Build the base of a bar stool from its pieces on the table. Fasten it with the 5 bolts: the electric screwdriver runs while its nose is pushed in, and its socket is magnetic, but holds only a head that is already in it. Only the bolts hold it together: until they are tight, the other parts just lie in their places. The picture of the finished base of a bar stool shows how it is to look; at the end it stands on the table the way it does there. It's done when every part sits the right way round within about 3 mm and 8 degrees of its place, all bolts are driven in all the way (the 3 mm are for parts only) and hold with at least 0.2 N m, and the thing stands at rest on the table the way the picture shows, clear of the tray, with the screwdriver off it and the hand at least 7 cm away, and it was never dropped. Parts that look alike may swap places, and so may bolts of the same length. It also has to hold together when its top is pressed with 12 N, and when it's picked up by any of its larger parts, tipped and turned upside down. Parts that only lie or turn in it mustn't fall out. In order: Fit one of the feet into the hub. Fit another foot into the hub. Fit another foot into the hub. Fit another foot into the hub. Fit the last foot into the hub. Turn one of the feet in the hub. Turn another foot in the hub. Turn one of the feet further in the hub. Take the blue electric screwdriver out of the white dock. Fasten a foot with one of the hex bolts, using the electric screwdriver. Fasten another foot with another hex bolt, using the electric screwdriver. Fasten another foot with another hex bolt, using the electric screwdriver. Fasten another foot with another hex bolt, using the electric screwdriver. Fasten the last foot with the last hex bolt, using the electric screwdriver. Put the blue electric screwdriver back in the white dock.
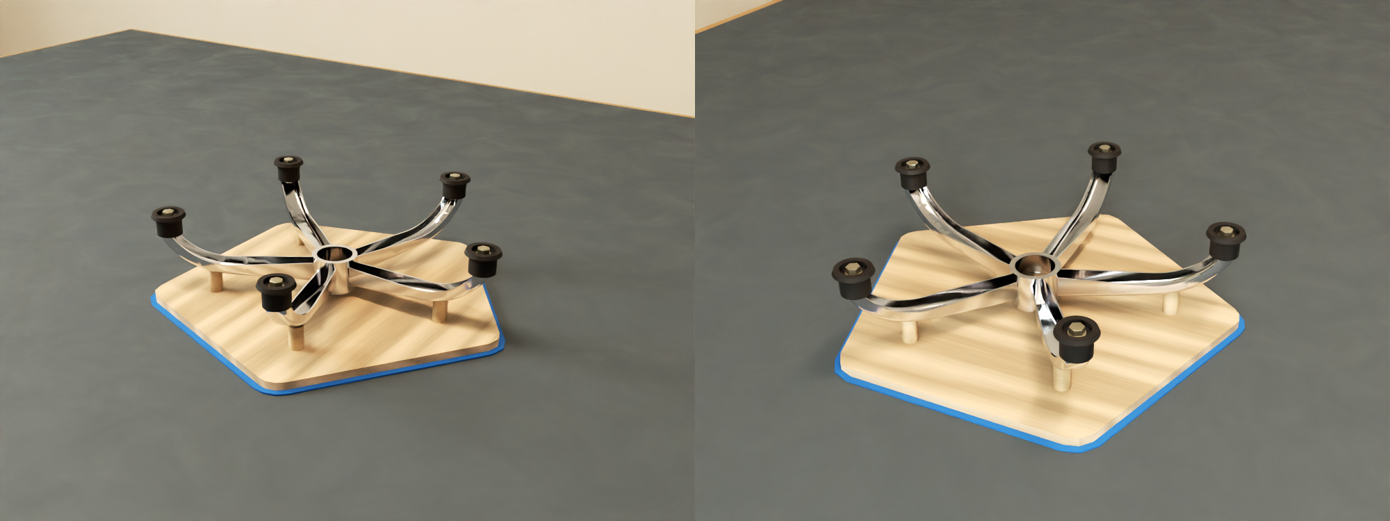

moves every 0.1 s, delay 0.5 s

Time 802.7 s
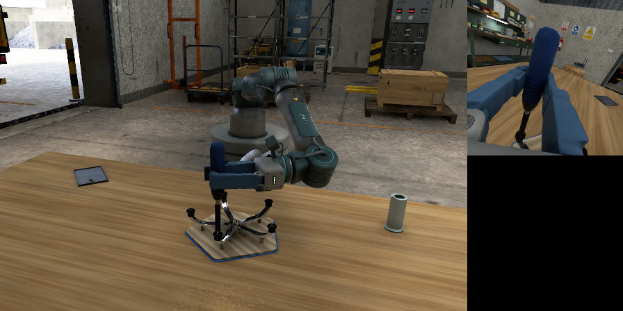C520 R488576432402500479479501598028e535542534

hold
R499499501
R499502501
R499504502
R500505502
R500506501
hold
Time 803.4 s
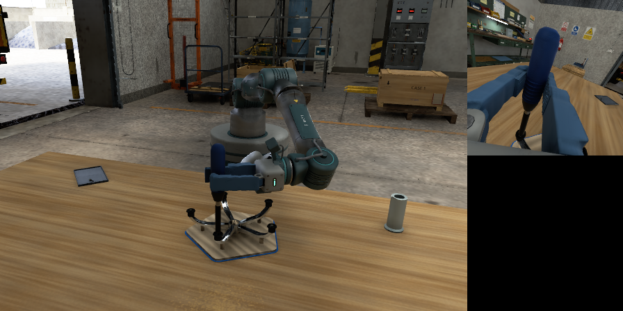C520 R488577432402500480480501598028e535543533

R499504501
hold
R499505502
hold
R500505501
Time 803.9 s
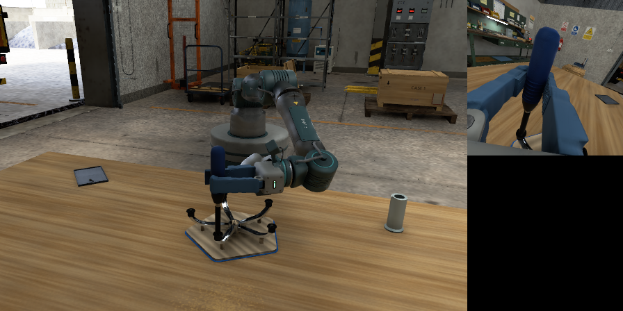C520 R488578432402499480480502598028e536545533

R500505501
hold
R499505502
R499505501
R499505501
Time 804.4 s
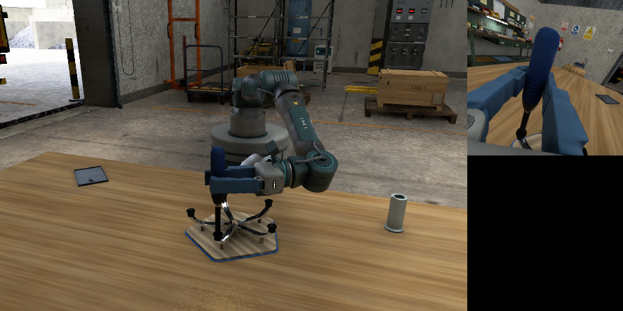C520 R488579432402500479479502598028e535545533

hold
R500505502
hold
hold
R499505501
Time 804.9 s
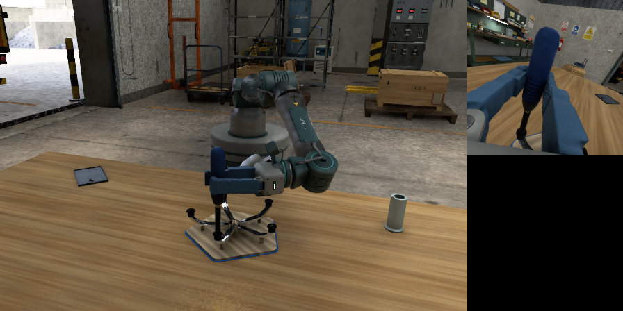C520 R488579432402500479479502598028e535546533

hold
R499505502
R500505502
hold
R500505501
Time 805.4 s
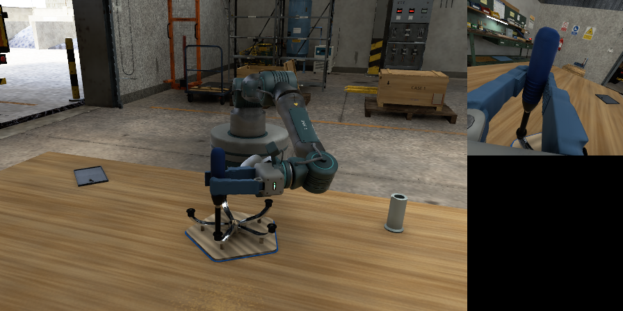C520 R488579432402500480480502598028e536546533

hold
R499505502
hold
hold
hold
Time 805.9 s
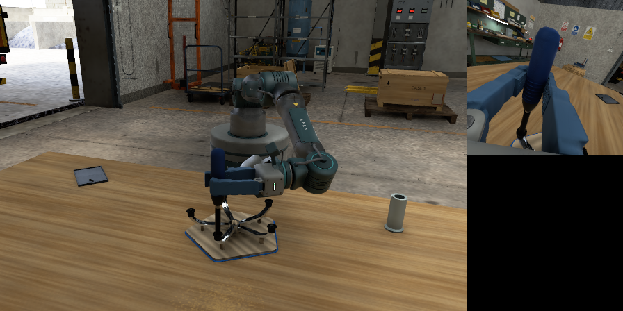C520 R488580432402500480480502598028e536546533

hold
R500503501
R500501501
R500498502
R500494502
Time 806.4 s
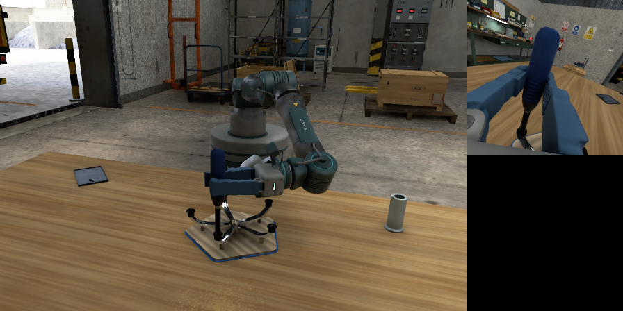C520 R488580432402500479479502598028e535546533

R500492502
R500490503
R499487506
R499489508
R498493508
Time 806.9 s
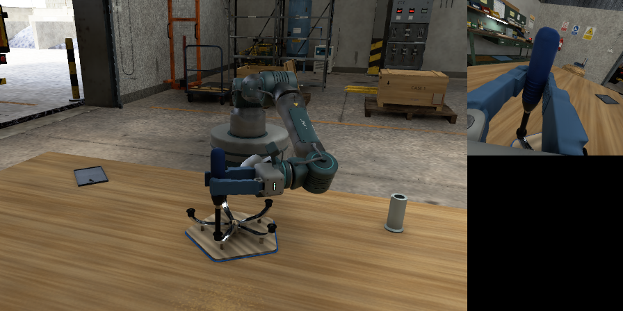C520 R488579432402500480480501598028e536545533

R498495507
R498496505
hold
hold
hold
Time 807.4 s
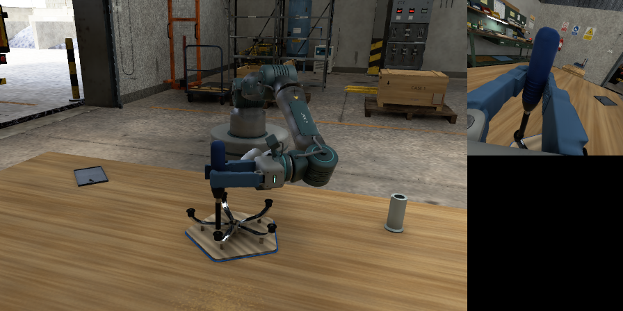C520 R488575433402500479479501598028e535540534

hold
hold
hold
hold
hold
hold
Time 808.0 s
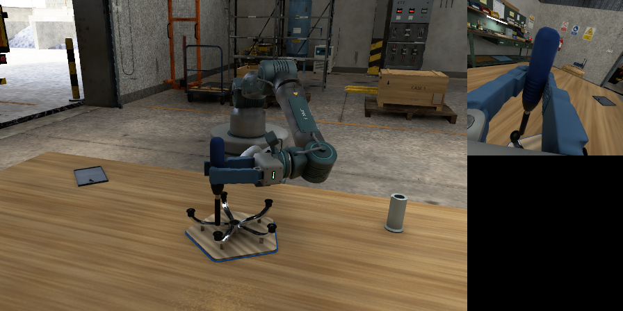C520 R487574435402500479479501598028e535537535

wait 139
R497498503500500499500
R493499506500501498500
R485499511500502497500
R477501516500503494500
R468502523501505492500
R462503528501506490500
R457504531501507489500
R456505532501507488500
R456506532501507488500
R455507531501506488500
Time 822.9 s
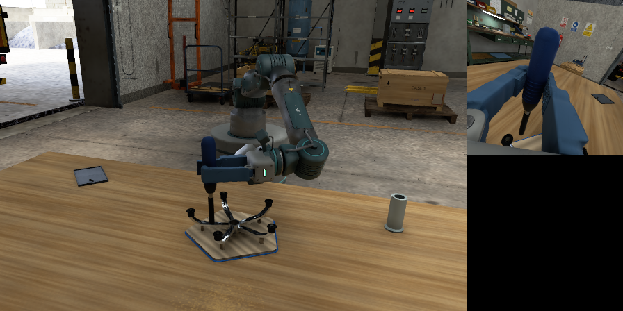C520 R481575439402505482482502598028e532532536

R456507532502506488500
R457506534502507489500
R458506534501507489500
R458508534501507489500
R458509534501507488500
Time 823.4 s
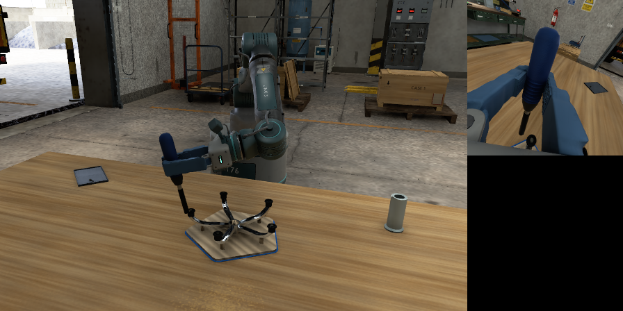C520 R457579456404526494495501600028e517515543

R458508534501507488500
R458508534501506489500
R459511534501506489500
R460513534501507489500
R461513534501507489500
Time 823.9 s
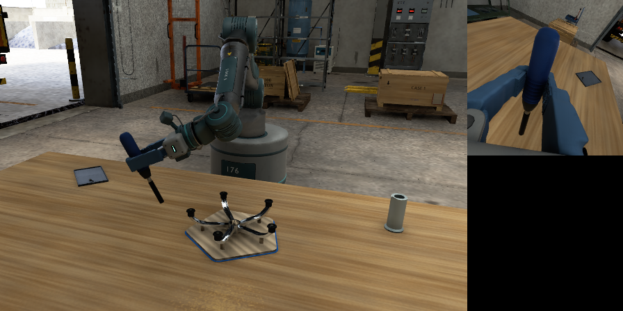C520 R435584472410544506506499600028e506507549

R461512534501506489500
R461511533502506489500
R461510534501506489500
R462509535501507490500
R463509537501507490500
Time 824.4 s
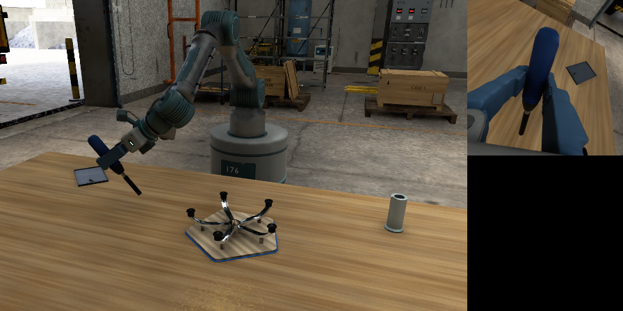C520 R413591490423562517517494598028e491503556

R464511538501506489500
R464512538501506489500
R465511537501507490500
R465512537502507490500
R465513537502506490500
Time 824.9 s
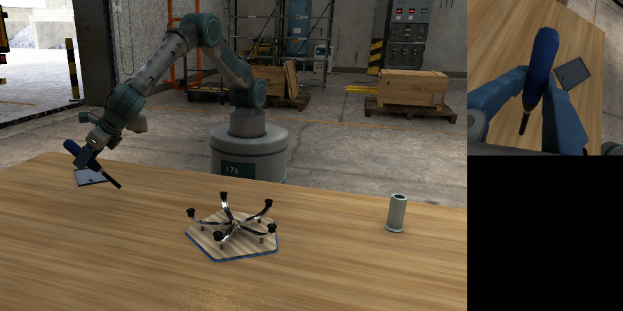C520 R389598510442576529528485595028e472506563

R466513538501506490500
R468512538501507490500
R472511535501506490500
R475511531501505492500
R481511524501504494500
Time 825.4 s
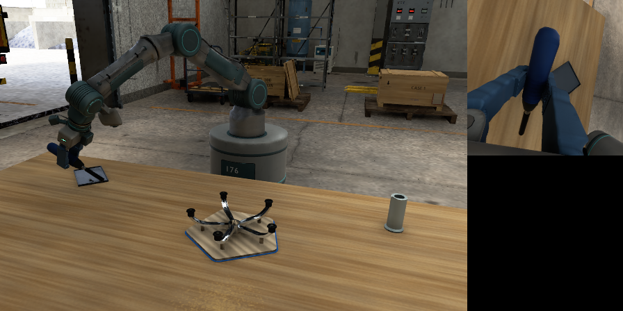C520 R371605528461585536534477591028e457514568

R490512515501502497500
R497511507501501499500
R501506502
R502502501
R502499501499500500500
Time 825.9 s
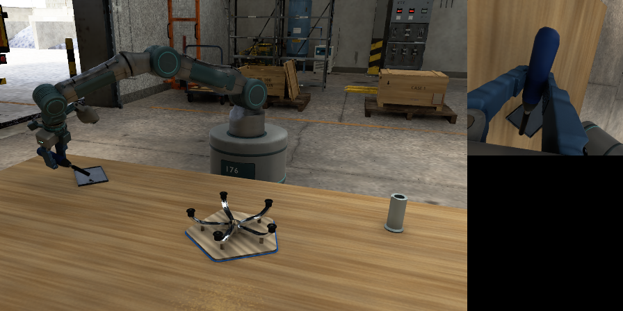C520 R354613547483590541539468586028e440532575

hold
hold
hold
hold
R502498501500500500500
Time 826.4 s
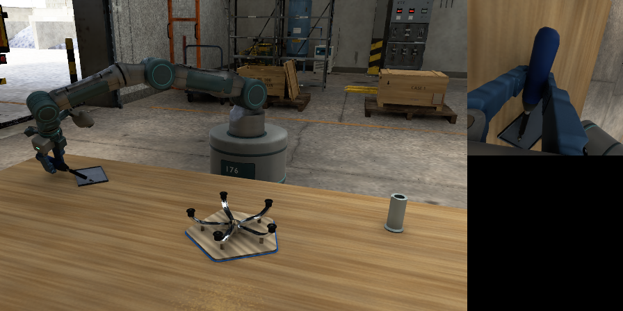C520 R351619551487589543540465585028e437540576

hold
hold
hold
hold
hold
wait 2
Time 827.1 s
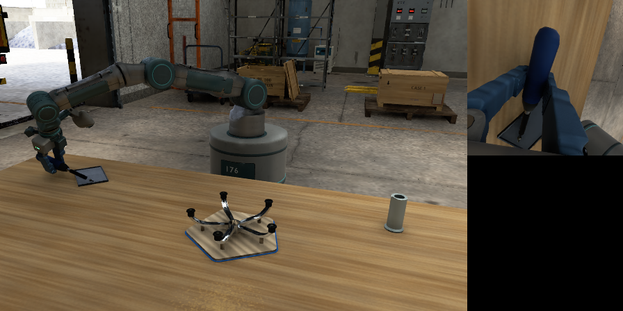C520 R351619551488590542540465585028e436540576

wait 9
R502499501
R504500500500501500500
R505500500
R506499500500501500500
R506499500
R505499499
R504500500
R504499500
hold
R503498500
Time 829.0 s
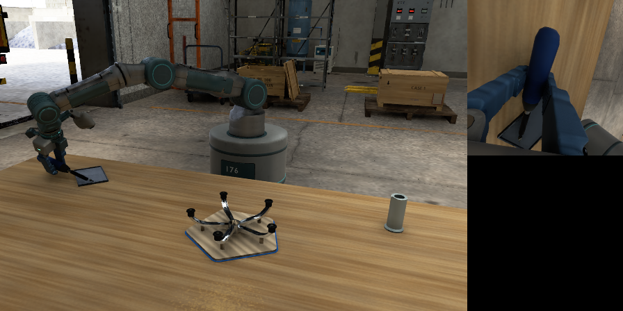C520 R353620551489590543541465584028e437540576

hold
R502499500
R502499500
hold
hold
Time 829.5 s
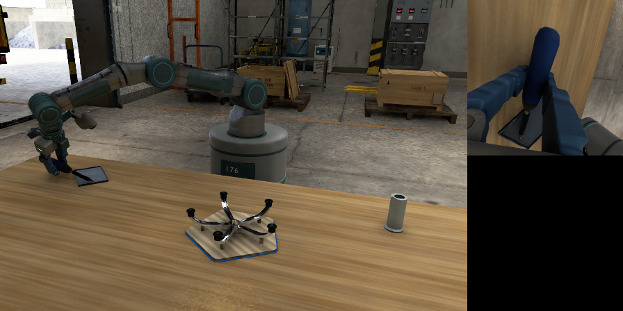C520 R354620551489590542541465584028e437539576

hold
hold
hold
hold
hold
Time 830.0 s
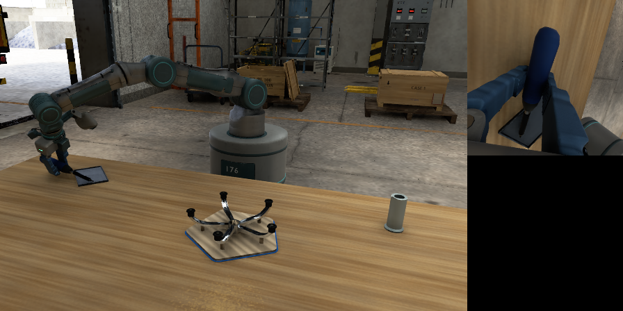C520 R355620550490590542540465585028e437538576

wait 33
R502498501
R503496500501500504500
R503494500502500505500
R504495499502500505500
R503495500501500504500
R503495500501500505500
R503494500502500504500
R503494500502499504500
R503494500502499505500
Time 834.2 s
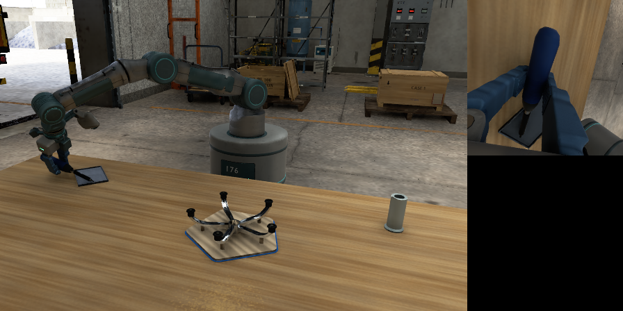C520 R355619550486589543542465584028e439536575

R504494500501500505500
R503495500501500504500
R503495499501500504500
R503496499501500503500
R502497500
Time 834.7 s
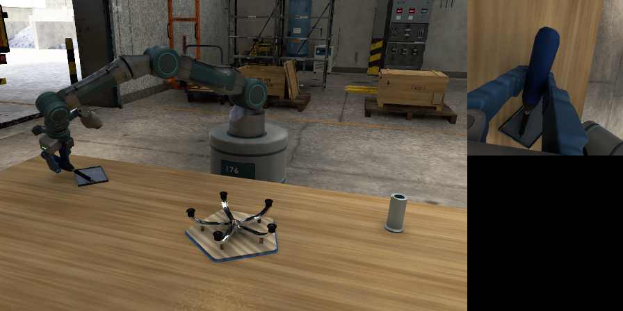C520 R356617550480587545543466584028e441531574

hold
hold
hold
hold
hold
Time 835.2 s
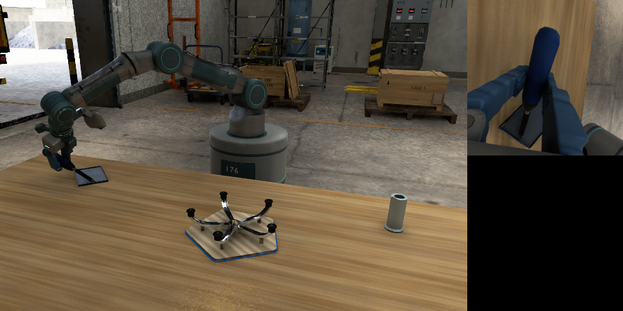C520 R358615549476585546545467583028e444527574

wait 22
R500499502500500500500
R500501503500501498500
R501502503499501498500
R501502503499501498500
R501501502499501498500
R501502502499501498500
R501501502499501498500
R502502502499501498500
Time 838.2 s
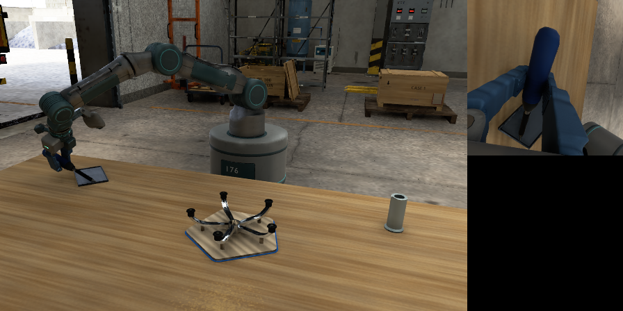C520 R357616550479586546545466583028e443528574

R502502501499501498500
R502503501499501498500
R501503501499501498500
R500502501499501498500
R501500501
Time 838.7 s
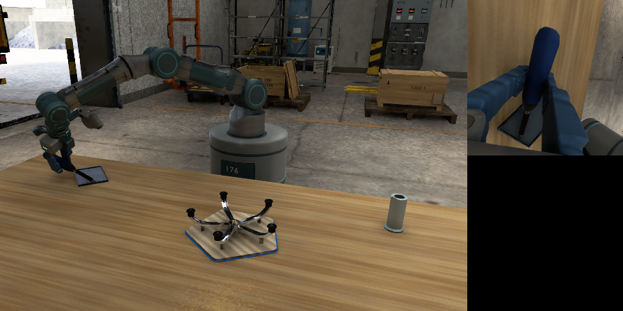C520 R357618550484588545544466583028e441531575

hold
hold
hold
hold
hold
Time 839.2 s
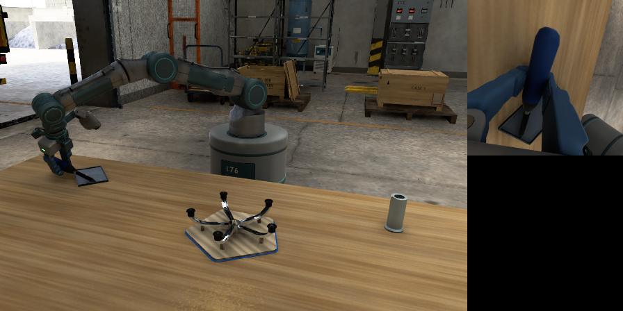C520 R358620551491590543544465583028e439535575

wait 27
R502499501
R503499502
hold
R502498501
hold
R502499501
R502499501
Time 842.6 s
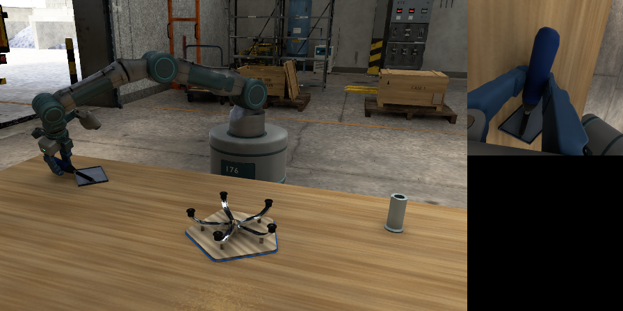C520 R358620551491590543544465583028e439535575

hold
hold
hold
hold
hold
hold
